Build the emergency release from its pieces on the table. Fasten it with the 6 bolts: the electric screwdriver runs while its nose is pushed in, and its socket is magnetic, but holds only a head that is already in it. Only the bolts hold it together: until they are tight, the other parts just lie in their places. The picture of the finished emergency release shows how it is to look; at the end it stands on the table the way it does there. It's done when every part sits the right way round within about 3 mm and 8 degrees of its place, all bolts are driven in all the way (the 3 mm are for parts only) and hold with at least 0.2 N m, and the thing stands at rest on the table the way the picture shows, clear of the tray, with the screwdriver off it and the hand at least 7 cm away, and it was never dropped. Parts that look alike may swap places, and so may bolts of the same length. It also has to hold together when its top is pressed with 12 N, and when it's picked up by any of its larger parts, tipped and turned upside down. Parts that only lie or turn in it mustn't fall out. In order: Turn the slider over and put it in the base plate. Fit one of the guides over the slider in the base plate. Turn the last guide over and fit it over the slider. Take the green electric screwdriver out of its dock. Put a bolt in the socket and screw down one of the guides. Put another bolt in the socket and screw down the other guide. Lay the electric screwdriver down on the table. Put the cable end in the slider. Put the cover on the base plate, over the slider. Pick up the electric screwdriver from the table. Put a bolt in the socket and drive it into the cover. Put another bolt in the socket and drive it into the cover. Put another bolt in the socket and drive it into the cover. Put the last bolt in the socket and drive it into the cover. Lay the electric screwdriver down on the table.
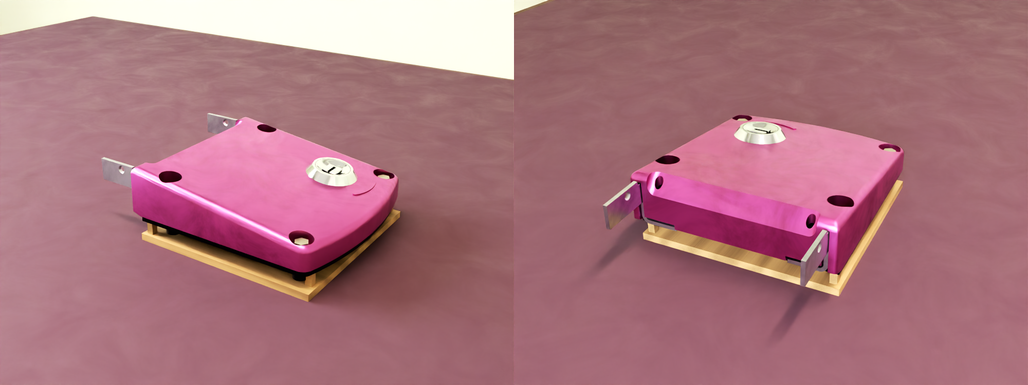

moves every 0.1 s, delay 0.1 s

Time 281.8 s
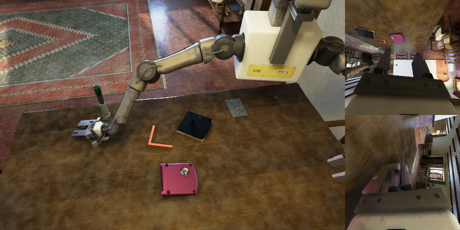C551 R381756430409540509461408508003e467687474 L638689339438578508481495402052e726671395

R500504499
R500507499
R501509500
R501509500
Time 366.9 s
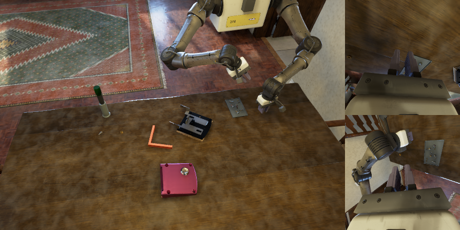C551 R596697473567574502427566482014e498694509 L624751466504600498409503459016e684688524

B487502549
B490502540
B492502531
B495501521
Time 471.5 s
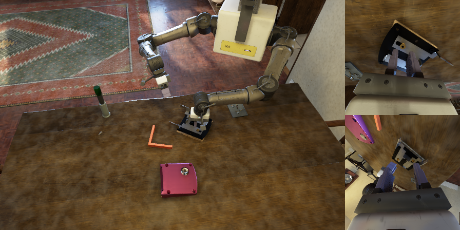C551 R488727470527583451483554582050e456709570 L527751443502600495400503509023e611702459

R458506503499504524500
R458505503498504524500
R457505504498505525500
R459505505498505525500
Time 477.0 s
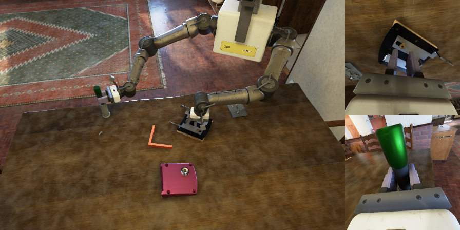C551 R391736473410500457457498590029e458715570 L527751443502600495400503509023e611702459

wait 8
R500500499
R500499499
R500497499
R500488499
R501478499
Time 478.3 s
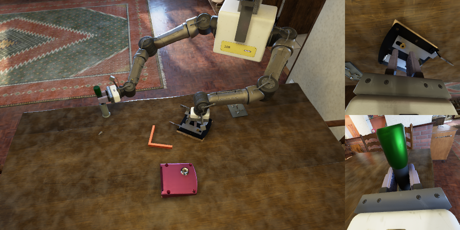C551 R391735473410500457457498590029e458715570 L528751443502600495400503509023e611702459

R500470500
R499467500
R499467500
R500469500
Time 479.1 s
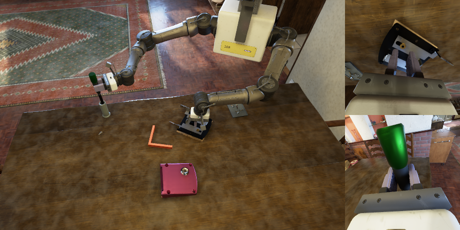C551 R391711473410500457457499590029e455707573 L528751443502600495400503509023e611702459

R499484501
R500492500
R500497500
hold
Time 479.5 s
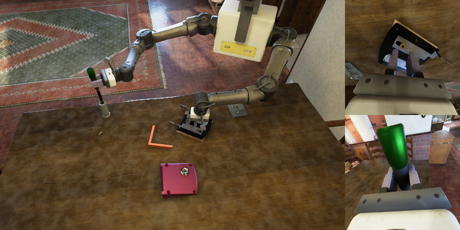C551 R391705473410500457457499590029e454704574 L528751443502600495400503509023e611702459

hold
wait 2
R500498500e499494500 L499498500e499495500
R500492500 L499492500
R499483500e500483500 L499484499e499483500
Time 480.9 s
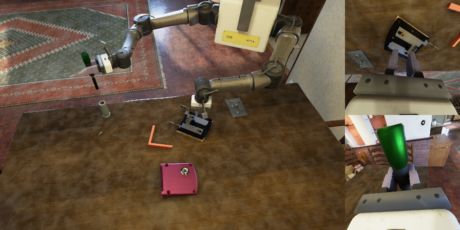C551 R391681474410500457457499590029e453681574 L527727443502600495400503509023e611679458

R500482500e504482499 L500482500e499482504
R500490500e504489499 L500490500e499489504
hold
hold
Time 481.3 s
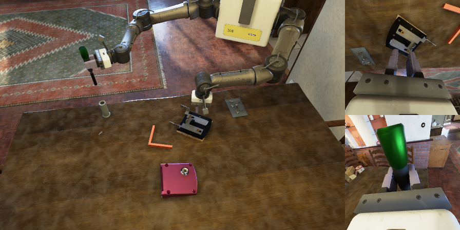C551 R391674473410500457457499590029e453672574 L527721443502600495400503509023e611671458

hold
hold
hold
L500499500
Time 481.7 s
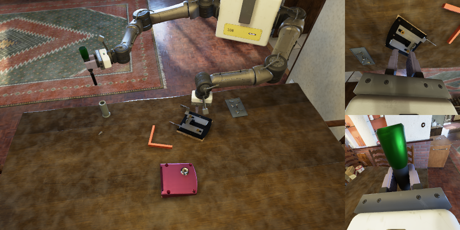C551 R391675474410500457457499590029e453673574 L527721443502600495400503509023e611671458

hold
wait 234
R501499499 L501501501
R504499499500499500500 L502502503500502500491
R514501496500496500500 L510506509500507500500
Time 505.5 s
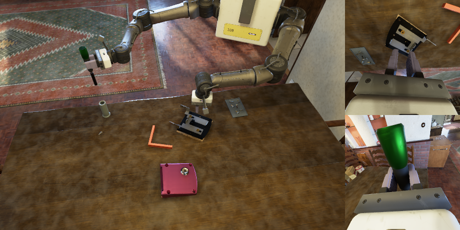C551 R391674473410500457457499590029e453673574 L528721443502600495400503509023e611671458

R524503493500493500500 L519512517500512500500
R538504489500490500500 L529518527501518499500
R547504486500488500500 L534521534501523499500
R553504485500486500500 L535523537501525500500
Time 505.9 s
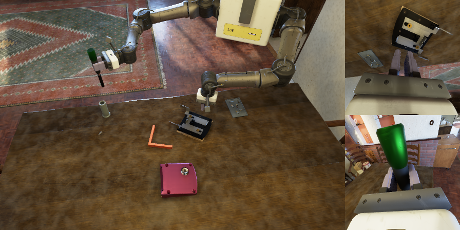C551 R404676470415500447447499585029e453673577 L537726452502600495404503529014e620674455

R554504484500486500500 L535523536501525500500e531510493
R552503484500486500500 L534522536501525499500
R550503484500486500500 L534522535501524500500
R551504485499486500500 L534523536501524500500
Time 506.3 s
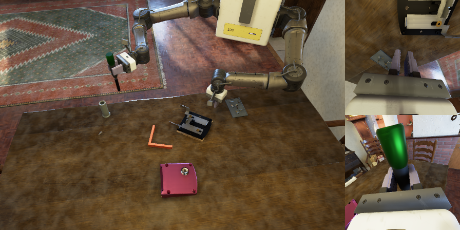C551 R426678463428500431431498572029e453674578 L552736469500600495421503561014e633679451

R554505486499486500500 L535522535501524499500
R555504487500486500500 L536522535500524499500
R552504487500486500500 L536522535500524500500
R552504486500486500500e502504488 L536523536501524500500
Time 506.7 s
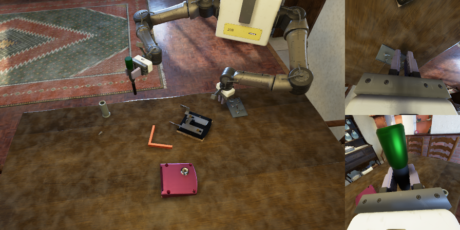C551 R449680458443500418418499557029e454676577 L568745484499600496447503584014e643683451

R553505485500486500500 L534522535501524499500
R554505485500486500500 L533523533501523499500
R553506486500486500500 L531525530501521500500
R552505486500486500500 L523525522500515500500
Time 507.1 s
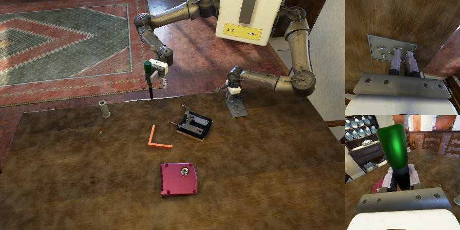C551 R472682452460500408408499540029e455679571 L584755499498600497478502598014e650688452

R550503487499486500500 L513522513500508500500
R550503486499486500500 L505515505500503500500
R554504486500486500500e508507476 L502508502
R556504486500486500500 L500503500
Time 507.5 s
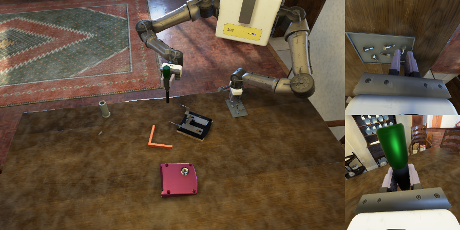C551 R497685446482500402402499518029e459684561 L590763504498600497489502599014e652694454

R556502487500486500500
R554503488500486500500
R553504488500486500500
R552504487500486500500
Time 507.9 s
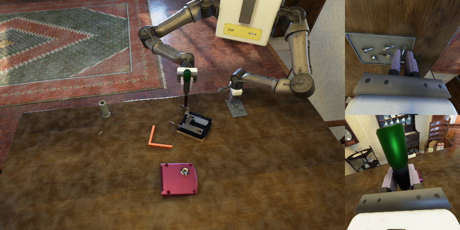C551 R520686441502500400400499498029e464688549 L590763504498600497489502599014e652694454

R554503486499486500500
R554503487499486500500
R553505488500486500500
R552504489500487500500e519502471
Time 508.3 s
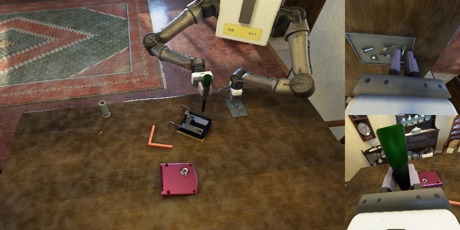C551 R540688436519499402402499481029e469691540 L590763504498600497489502599014e652694454

R554504489500486500500
R555505488500486500500
R554505488500486500500
R548504489500487500500
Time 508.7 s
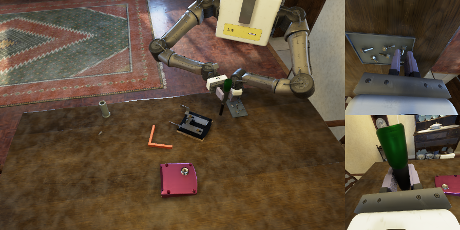C551 R566690431541499409409498459029e481693525 L590763504498600497489502599014e652694454

R540502491500489500500
R526500494500493500500
R514499497500497500500
R505499499500499500500
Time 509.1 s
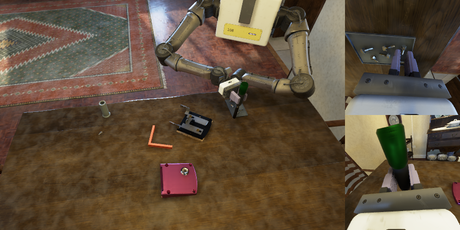C551 R578691429550499414414498450029e487693519 L590763504498600497489502599014e652694454

hold
hold
hold
hold
hold
R500500500
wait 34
L501502500
L503505500500501500500
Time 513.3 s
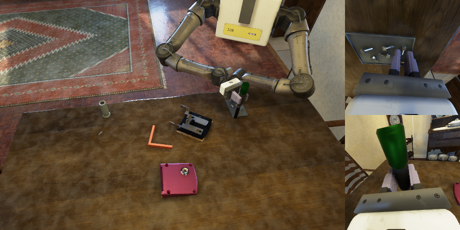C551 R579691429551499414414498449029e488693518 L590763504498600497489502599014e652694454

L506509501
L506511501
L504511501
L501509500
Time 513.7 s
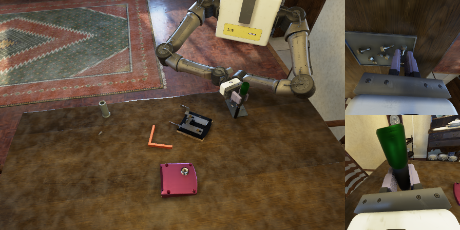C551 R579691429551499414414498449029e488693518 L592767504498600497490502599014e654696455

L500506500
L500503500
hold
hold
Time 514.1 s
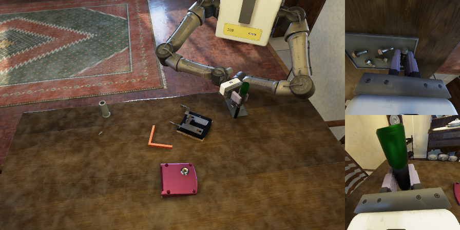C551 R579691429551499414414498449029e488693518 L592769504498600497490502599014e654697455

L500500500501500500486
hold
hold
L500500499
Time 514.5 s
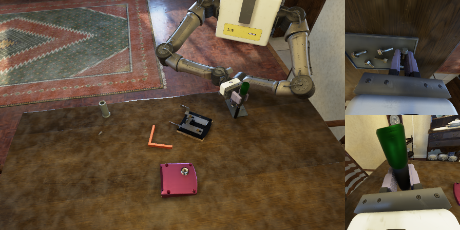C551 R579691429551499414414498449029e488693518 L592769504498600498490501599014e654697455

hold
hold
hold
hold
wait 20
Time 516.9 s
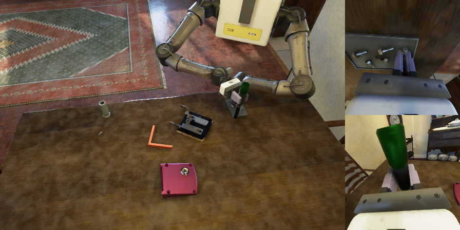C551 R579691429551499414414498449029e488693518 L592769504498600498490501599004e654697455

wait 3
L500499500
L500498500
L500493498499499501500
R500501500 L500486496499499502500
L497482487497498506500
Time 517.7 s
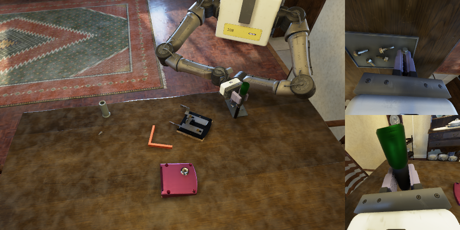C551 R579691429551499414414498449029e488693518 L592768504497600498489502599004e654696455

R500501499 L493484476495495512500
R500501499 L489487466493493518500
R500502500 L487488458491491523500
R500502500 L486489454490490525500
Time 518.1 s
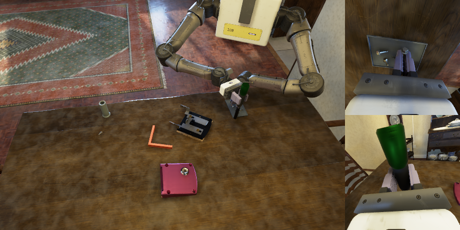C551 R579692429551499414414498449029e488694519 L588761491474596487479508597004e666692453

R499502500 L487489453490490526500
R500502500 L488489452489490526500
R500502500 L488488450489489527500
L488488450489489527500
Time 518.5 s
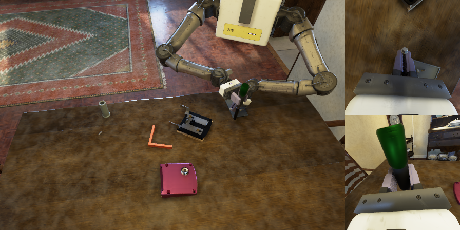C551 R579693429551499414414498449029e488694519 L583757474448580471464510593004e678693456

R500501500 L487487450489490526500
R500501500 L487487452489490526500
R500502500 L489487453489490526500
R500501500 L491487457490490525500
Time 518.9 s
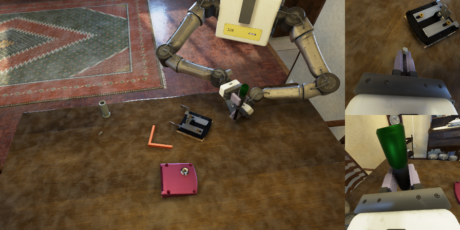C551 R579694429551499414414498449029e489695519 L576752451427547449445506584004e688704466

R500501500 L492487461491491523500
R499503500 L494488469493493519500
R500506500 L496490478495495513500
R500510500 L498493488497496507500
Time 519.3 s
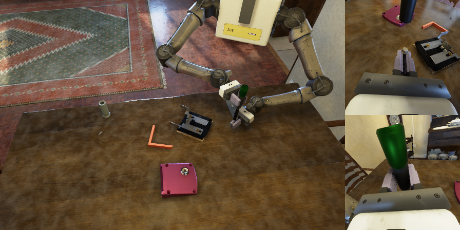C551 R579695429551499414414498449029e489696519 L573747439424523439437498578004e688713472

R500513500 L498496495
R500512500
R500507500
R500503500 L500500500500500501500
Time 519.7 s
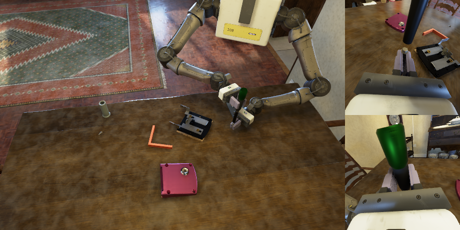C551 R579700429551499414414499449029e490700521 L573746437425519437435497576004e687716474

hold
hold
hold
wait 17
L500498500
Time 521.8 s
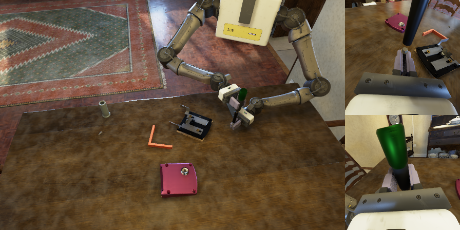C551 R579700429551499414414498449029e490701521 L573746437425518437435497576004e687716475

L499494499
L499491499
L499491499
L500493499
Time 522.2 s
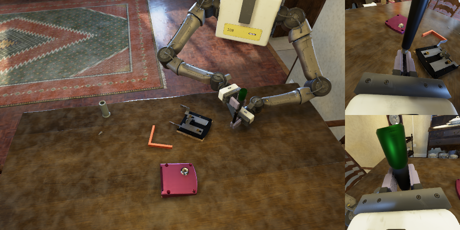C551 R579700429551499414414498449029e490701521 L572743436425518437435497576004e687715474

L500495499
L500496498
L500496499
L500496499
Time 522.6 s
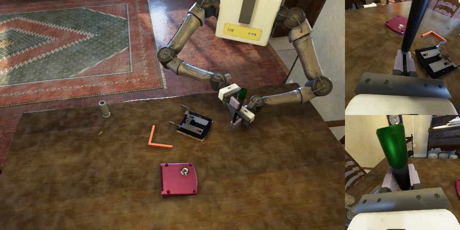C551 R579700429551499414414498449029e490700521 L572742436425519437435497576004e687714473

L499496499
L499496499
L500496500
R500502500 L501496501
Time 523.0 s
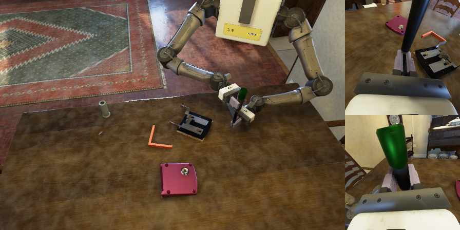C551 R579700429551499414414498449029e490700521 L572741436425519437435497576004e687713472

L501496501
hold
hold
hold
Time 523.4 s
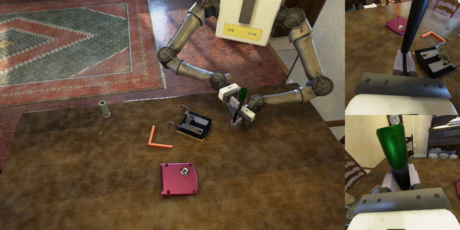C551 R579700429551499414414498449029e490700521 L573740436425518437435497576004e688713472

hold
hold
hold
hold
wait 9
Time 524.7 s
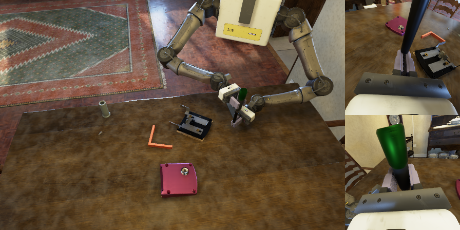C551 R579700429551499414414499449029e490700521 L573740436425519437435497576004e688713472

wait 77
L500499500500500500517
hold
hold
hold
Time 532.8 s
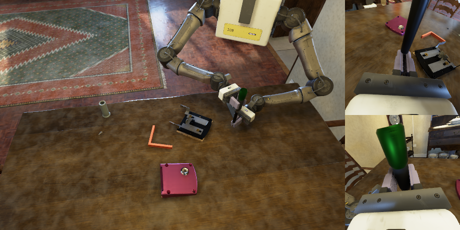C551 R579700429551499414414499449029e490700521 L573740436425519437435497576005e688713472

hold
hold
hold
R499498499 L501501501
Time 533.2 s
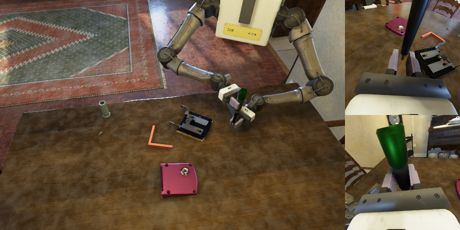C551 R579700429551499414414498449029e490701521 L573740436425518437435497576021e688713472

R496497498 L504501503
R491496497 L508501507
R485497500 L510501512503498499492
R478500507 L512504518508494497500
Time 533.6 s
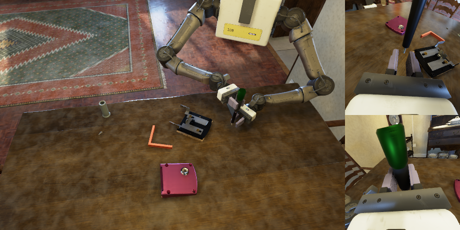C551 R576699428551499414414498449029e489700522 L575740438425519437435496576021e690713473

R471503516 L511507523513490496500
R466507524 L507510526517487495500
R463510529 L504512528520486494500
R460512531 L504513530523484493500
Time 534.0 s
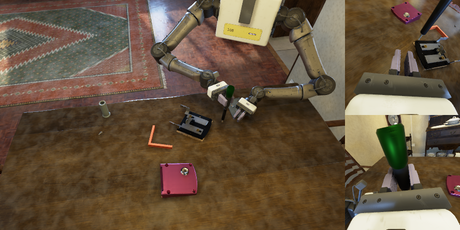C551 R564702436551499414414498449029e481700531 L578742448436536432424487564013e691713474

R459511530 L506514532524483493500
R460510529 L506513533524483493500
R460510529 L507513532523483493500
R460511530 L506511530522484493500
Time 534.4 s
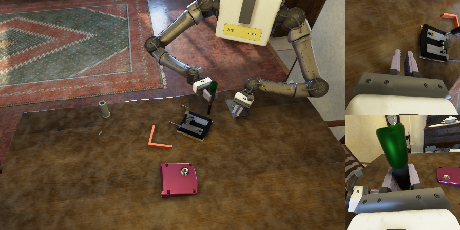C551 R547706449551499414414498449029e470702550 L580747460457564436410477538013e685717474

R461513529 L505512531522484493500
R465513526 L504512533523483493500
R471514520 L504512534524483493500
R480516514 L504511534524483493500
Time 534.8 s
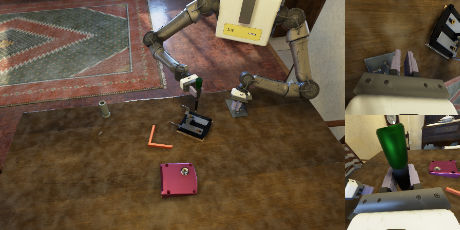C551 R530712461551500414414498449029e467708574 L582752474480588456402480505013e675725478

R488519508 L505511533523483492500
R494519504 L505511533522483493500
R497515502 L504511531521485494500
R499508500 L503513528519487494500e492509510
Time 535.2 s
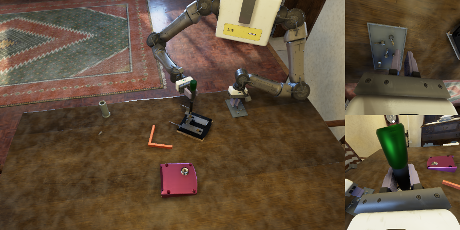C551 R527719464551500414414498449029e471714580 L583756484495598480402491480013e670730483

L502515521514490495500e495503503
L501515512508494497500
R500500500 L501513506504497499500
L500509503
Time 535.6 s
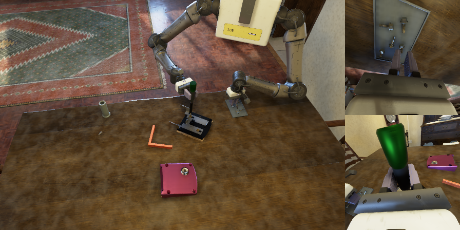C551 R527721464551500414414498449029e472716581 L584762491502600498405501467013e668733486

L500504500
hold
hold
hold
hold
